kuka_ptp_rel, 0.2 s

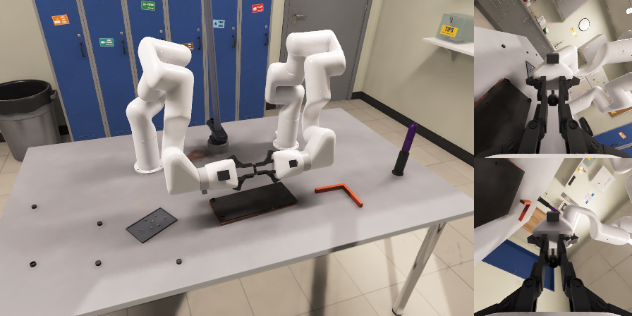R joints 54 28 -43 139 110 102 -101, 430 -11 159, 0 100 0, -57 0 82, 24. L joints 21 21 -14 139 99 92 -104, 429 40 159, 0 -100 0, -57 0 82, 16. Camera 1318 -363 816, -80 28 -54, 32 95 2

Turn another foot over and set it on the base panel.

R: PTP_REL {A1 0.37, A2 0.18, A3 -0.26, A4 -0.06, A5 0.23, A6 0.12, A7 0.10}
L: PTP_REL {A1 -0.01, A2 -0.08, A3 -0.02, A4 0.03, A5 -0.03, A6 -0.01, A7 0.04}
L: GRIP(9.6)
